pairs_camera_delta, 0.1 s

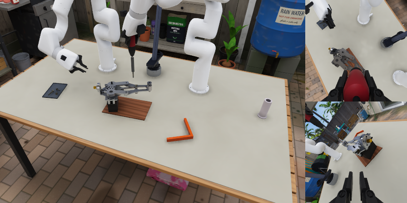R -401 -192 1342, 86 50 -6, -50 87 2, 15. L -100 -298 1126, -24 53 81, 77 -40 49, 37. Camera 881, 0 -77 -64

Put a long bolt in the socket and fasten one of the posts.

R: position x=-13 y=+6 z=+3 rotation rx=+12.5 ry=+4.5 rz=+2.4 | L: position x=+51 y=+11 z=-15 rotation rx=+0.1 ry=+0.3 rz=-0.2 grip=-9
